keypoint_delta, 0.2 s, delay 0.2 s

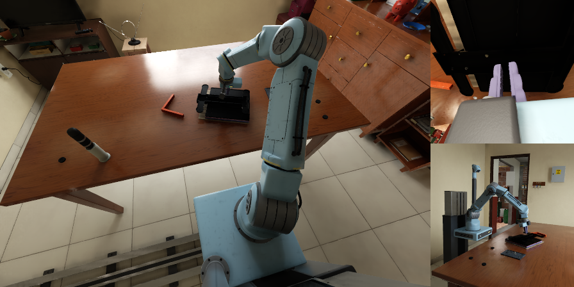R 48 565 679, -3 98 20, 100 3 1, 11. Base. Camera 658, 0 84 54, 100 0 0

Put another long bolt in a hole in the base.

R546500545523502398521500414
